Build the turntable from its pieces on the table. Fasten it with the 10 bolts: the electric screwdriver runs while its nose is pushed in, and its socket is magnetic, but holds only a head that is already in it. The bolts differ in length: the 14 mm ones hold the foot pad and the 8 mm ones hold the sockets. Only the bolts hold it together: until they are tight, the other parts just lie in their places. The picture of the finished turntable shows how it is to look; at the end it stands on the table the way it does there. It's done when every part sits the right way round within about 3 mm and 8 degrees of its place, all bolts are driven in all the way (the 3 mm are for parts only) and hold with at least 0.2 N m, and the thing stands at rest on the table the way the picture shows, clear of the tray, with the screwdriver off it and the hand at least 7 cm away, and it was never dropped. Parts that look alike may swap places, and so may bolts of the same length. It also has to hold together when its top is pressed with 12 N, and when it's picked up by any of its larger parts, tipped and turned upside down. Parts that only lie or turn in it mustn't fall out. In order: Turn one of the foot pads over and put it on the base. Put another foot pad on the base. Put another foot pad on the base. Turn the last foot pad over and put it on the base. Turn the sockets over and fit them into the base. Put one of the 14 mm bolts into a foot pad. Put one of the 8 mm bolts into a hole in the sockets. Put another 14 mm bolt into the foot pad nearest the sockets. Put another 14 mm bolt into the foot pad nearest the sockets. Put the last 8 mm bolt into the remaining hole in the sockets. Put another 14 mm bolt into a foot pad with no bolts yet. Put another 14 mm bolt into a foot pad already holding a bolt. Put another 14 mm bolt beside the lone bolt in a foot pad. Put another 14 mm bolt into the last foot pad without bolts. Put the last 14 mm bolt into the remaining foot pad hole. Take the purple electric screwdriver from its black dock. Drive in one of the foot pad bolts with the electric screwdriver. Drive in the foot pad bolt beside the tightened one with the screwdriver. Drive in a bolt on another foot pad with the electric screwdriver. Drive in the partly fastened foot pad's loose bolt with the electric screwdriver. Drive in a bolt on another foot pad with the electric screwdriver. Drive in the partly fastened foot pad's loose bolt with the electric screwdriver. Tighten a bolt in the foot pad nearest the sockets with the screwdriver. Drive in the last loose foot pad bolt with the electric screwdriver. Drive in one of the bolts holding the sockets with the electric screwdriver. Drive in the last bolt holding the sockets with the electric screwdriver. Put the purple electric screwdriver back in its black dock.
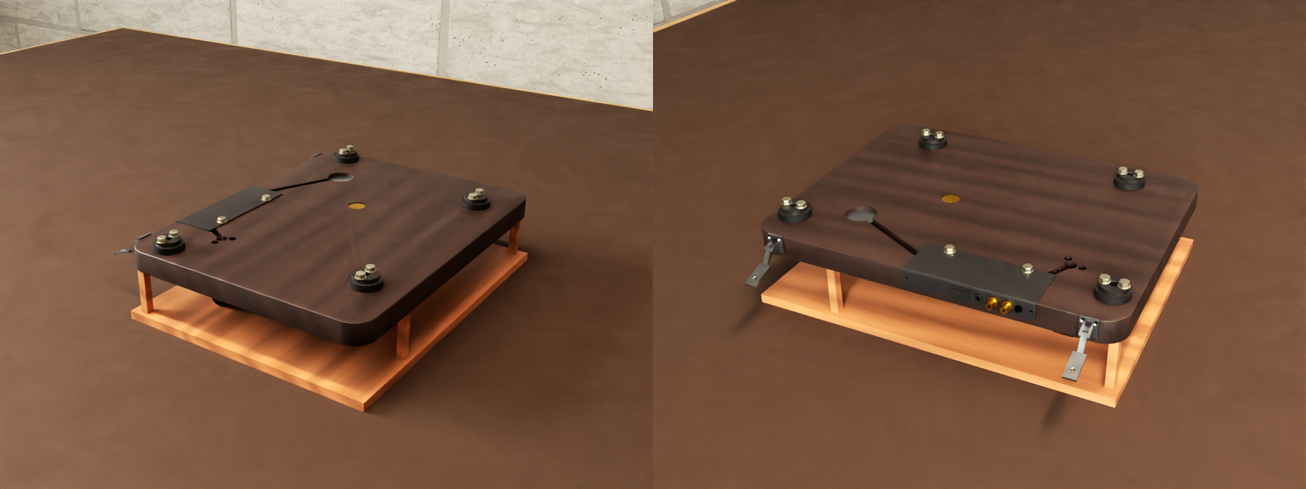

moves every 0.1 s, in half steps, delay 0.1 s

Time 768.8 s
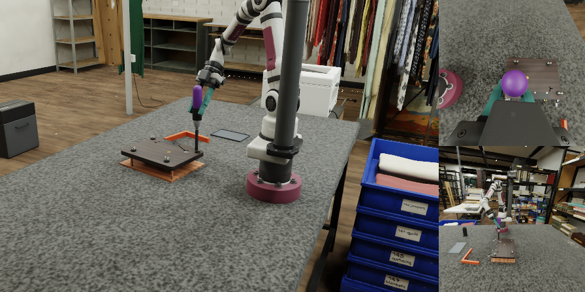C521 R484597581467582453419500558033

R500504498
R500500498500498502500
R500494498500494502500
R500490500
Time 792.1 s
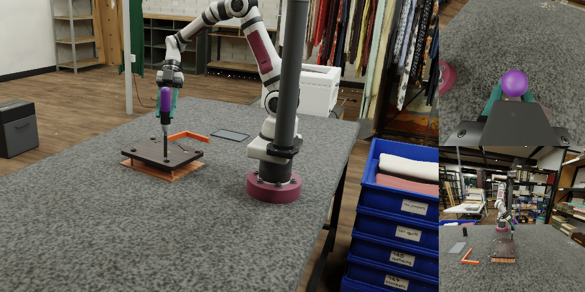C521 R462594557493582443401500511033

R500504500
R500508500
R500510500
R500510500
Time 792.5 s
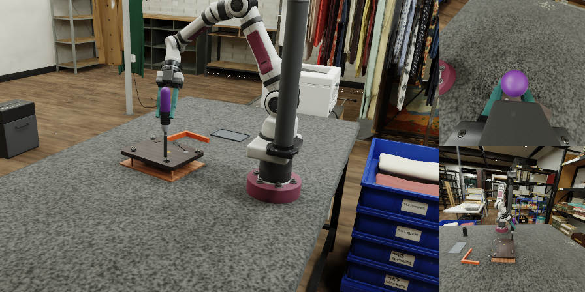C521 R462594557493582443401499511033

R500510498
R500510500
hold
R500506500
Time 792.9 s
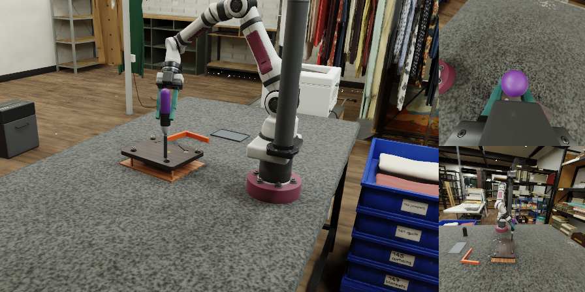C521 R462595557493582443401500511033

hold
R500508498
hold
hold
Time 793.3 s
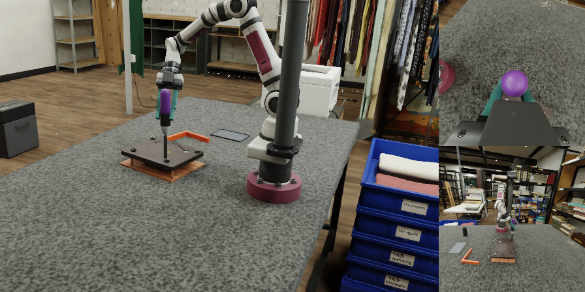C521 R462595557494582443401500511033

hold
hold
hold
hold
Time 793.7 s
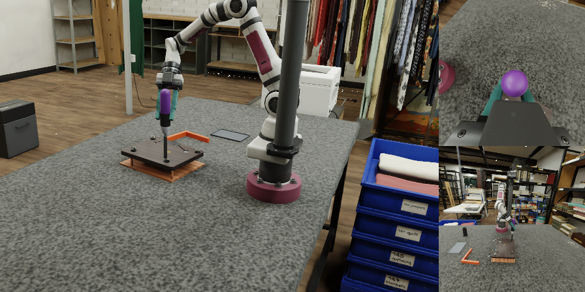C521 R462595557494582443401500511033

R500506500
R500508500
hold
hold
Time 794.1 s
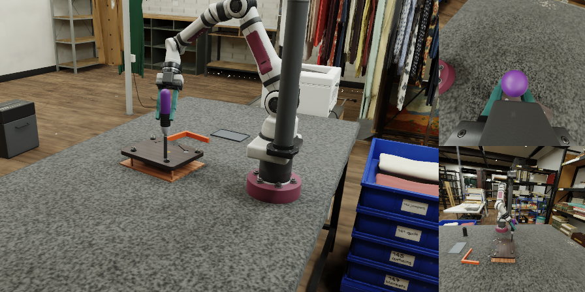C521 R462596557494582443401500511033

hold
hold
hold
hold
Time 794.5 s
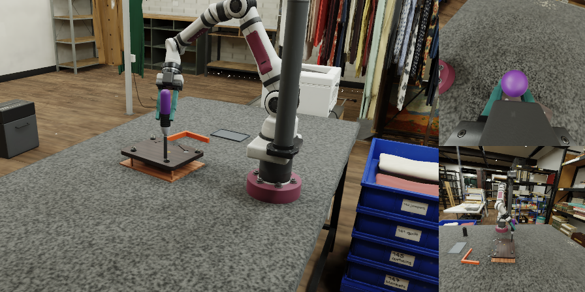C521 R462596557493582443401500511033

hold
R500508500
hold
hold
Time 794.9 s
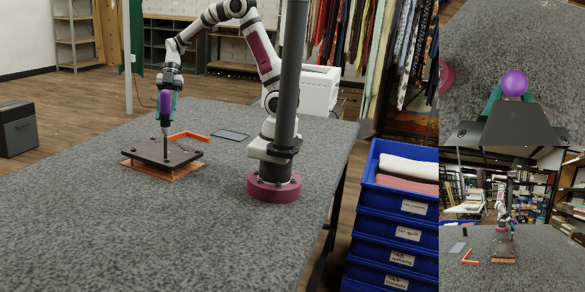C521 R462596557494582443401500511033

hold
hold
hold
hold
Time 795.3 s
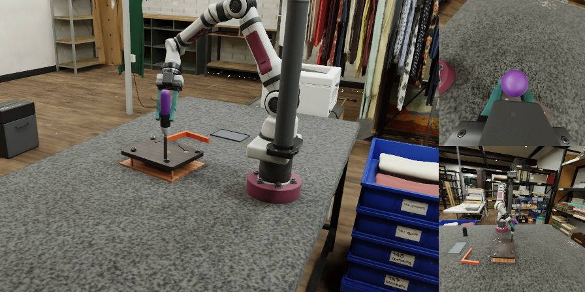C521 R462596557494582442401500511033

hold
R500508498
hold
hold
